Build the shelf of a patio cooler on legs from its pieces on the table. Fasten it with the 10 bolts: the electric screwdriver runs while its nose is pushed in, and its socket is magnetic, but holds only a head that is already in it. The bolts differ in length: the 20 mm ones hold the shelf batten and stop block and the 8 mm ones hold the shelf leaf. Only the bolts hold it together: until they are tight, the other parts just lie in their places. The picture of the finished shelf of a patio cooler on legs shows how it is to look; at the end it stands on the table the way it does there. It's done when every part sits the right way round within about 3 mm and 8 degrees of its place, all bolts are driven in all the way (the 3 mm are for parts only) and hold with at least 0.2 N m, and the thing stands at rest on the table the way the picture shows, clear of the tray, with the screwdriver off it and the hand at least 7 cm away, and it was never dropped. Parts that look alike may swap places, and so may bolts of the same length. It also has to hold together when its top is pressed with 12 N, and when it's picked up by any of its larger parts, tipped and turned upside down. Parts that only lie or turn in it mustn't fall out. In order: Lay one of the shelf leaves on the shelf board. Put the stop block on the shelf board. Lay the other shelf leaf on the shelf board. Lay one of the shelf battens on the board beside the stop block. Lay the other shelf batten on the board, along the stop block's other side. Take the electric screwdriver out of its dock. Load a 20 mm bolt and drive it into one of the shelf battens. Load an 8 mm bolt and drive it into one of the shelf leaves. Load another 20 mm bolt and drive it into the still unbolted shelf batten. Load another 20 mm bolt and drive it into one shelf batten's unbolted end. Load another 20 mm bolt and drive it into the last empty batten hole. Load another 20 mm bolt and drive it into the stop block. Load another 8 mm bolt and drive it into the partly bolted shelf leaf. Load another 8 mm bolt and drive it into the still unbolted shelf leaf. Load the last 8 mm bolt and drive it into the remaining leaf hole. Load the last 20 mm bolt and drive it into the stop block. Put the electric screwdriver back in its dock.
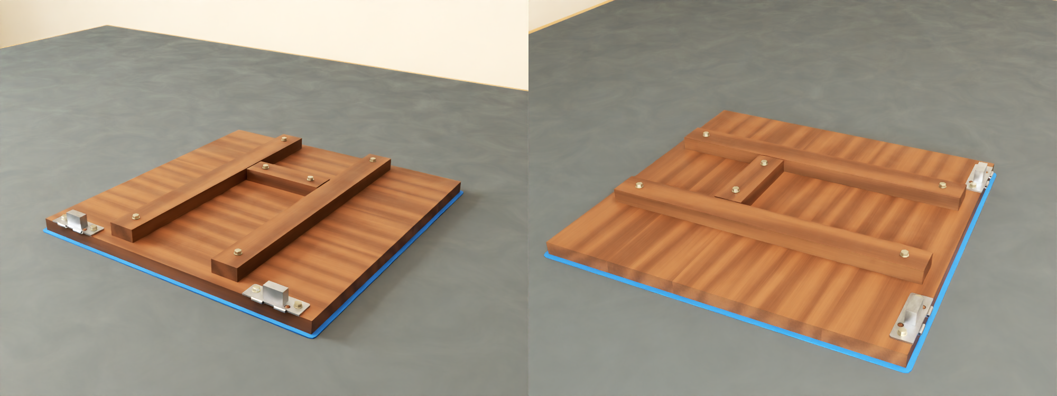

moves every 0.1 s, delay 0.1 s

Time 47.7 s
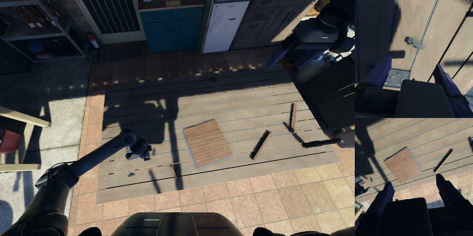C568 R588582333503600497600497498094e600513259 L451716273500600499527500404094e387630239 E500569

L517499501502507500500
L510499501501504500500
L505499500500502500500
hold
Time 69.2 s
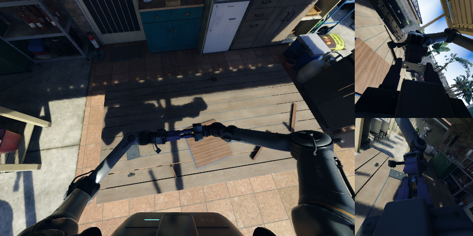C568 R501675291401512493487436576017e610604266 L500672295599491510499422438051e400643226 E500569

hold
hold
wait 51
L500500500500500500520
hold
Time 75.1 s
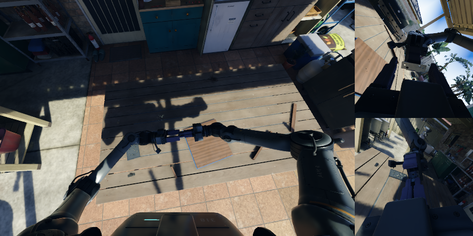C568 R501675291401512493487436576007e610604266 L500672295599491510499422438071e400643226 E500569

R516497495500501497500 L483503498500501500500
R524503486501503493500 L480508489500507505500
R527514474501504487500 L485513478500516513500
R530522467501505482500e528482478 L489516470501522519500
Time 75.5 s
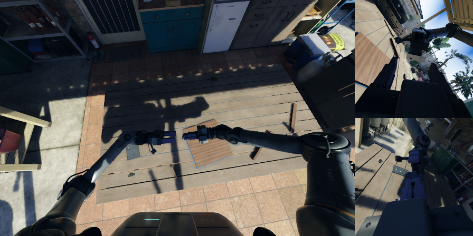C568 R510677285403524497483437576007e618597261 L493675290600500499499422438071e394638230 E500569

R534525467501506480500e530486470 L490518466503525521500
R537526468500507479500e528490465 L491519465505527521500
R539526470499507478500 L491519466507527521500
R542526474499507477500 L490519467509527521500e502480536
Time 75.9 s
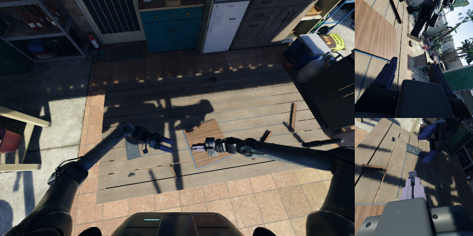C568 R527688271415553507472444578007e630592247 L490683275588531463498426433071e390630244 E500569

R545526476498507477500e517490471 L488520467511527520500e502477538
R549526481497507477500 L487520469513527518500e505477535
R551527485497507477500 L487519470515527516500e509478534
R551525491497507477500 L488517472516526515500e511479532
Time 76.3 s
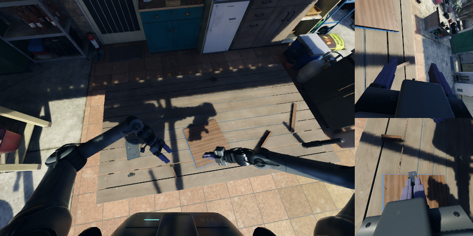C568 R548699262440579513464459584007e636588237 L485692261555561443487439422071e392621259 E500569

R553524495496507477500 L487516473517526514500e514480529
R554524499495508477500 L487516473518526512500e516486524
R553523503494508478500 L488516474520526510474
R552522507494507479500 L488516474521526507500e519499512
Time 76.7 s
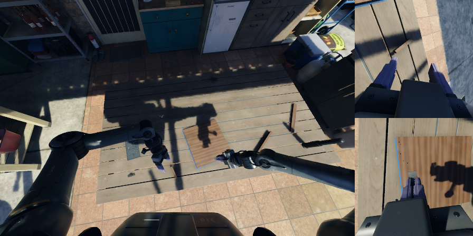C568 R572709260471595511463478590007e637586235 L480699248520584449465458417071e399615269 E500569

R552521511494506480500 L490516475521526505500e522496514
R546524512494506483500 L491516477521526503500
R537529511495505486500 L491515478521526501500
R523529507497503491500 L492513478521524499500e518510500
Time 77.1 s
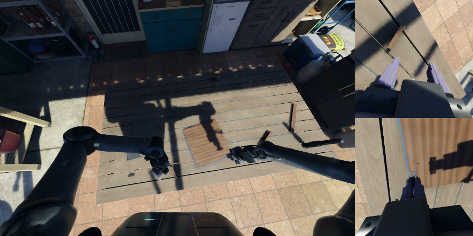C568 R592719264498600504467495594007e633590243 L476706236500597475434482428048e408616273 E500569

R510524504499501496500 L494512479520522498500
R503515501 L496510483516519497500e508514491
R500506500 L497507488511514497500
L497504494506507498500
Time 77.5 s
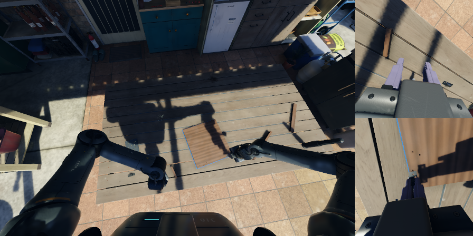C568 R594726265501600503468497595007e630594247 L473711228501600499415500447045e412621270 E500569

L499502498
hold
L500500500500500500500
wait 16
R501501500
R501507500
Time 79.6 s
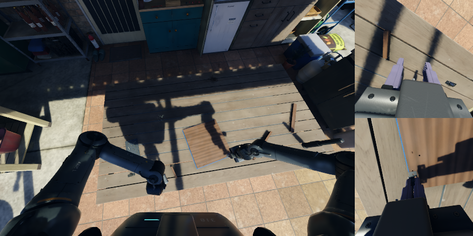C568 R594726265501600503468497595007e630594247 L473711227502600501414502449045e411622270 E500569

R501512499
R500512499 L500500500
R501509499
R501507500
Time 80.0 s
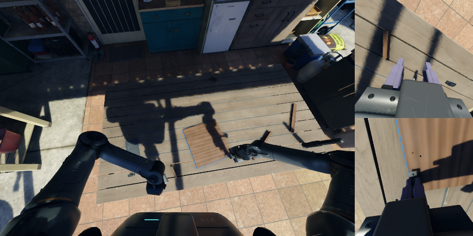C568 R595731265501600503468497595007e628597248 L473711227502600501414502449045e411622270 E500569

R501505500
R501502500
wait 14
R502502500
hold
R501502501
hold
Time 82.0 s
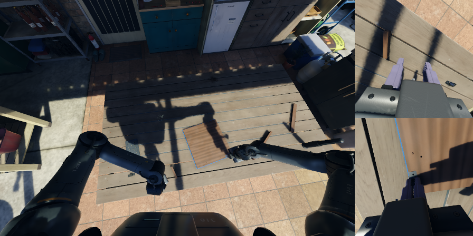C568 R595732265501600503468497595007e628598248 L473712227502600501414502449045e411622270 E500569

R500502500
R500502499
R501502499
R502502499
R502502500
hold
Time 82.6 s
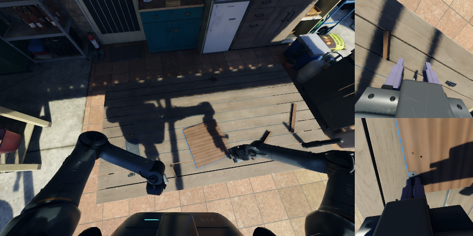C568 R595732265501600503468497595007e628598248 L473711227502600501414502449045e411622270 E500569

hold
hold
R501502500
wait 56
R501502500500501500514
R501502500500501500513
hold
hold
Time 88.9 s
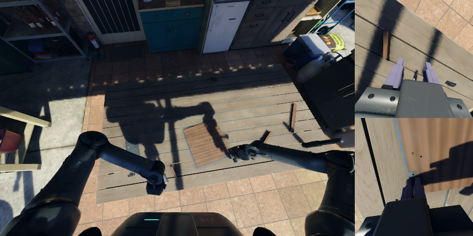C568 R595733265501600503469497595019e628598248 L473712227502600501414502449045e411622270 E500569

R501497500 L502502502500501500492
R501488500 L508507507
R501479500 L514512513
R500472500 L520518518500501500500
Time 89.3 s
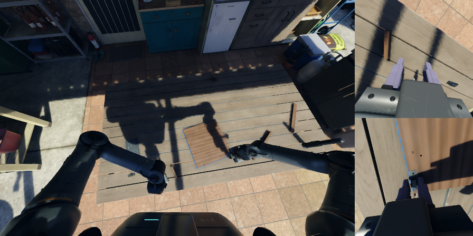C568 R595729265501600503469497595020e630595246 L476714230501600501414502450037e414622270 E500569

R499472500 L523522522
R500478500 L527523524500502500500
R500486500 L526524522
R500493500 L519526515500501499500
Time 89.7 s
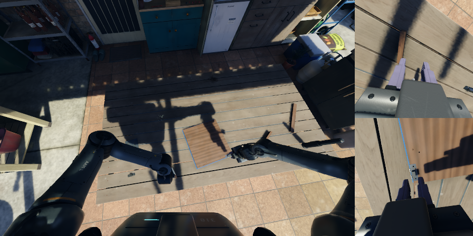C568 R595718265501600504469497595020e634589242 L486723239501600501412501452037e424625271 E500569

L509526509
R499501500 L502521504
L501514501
hold
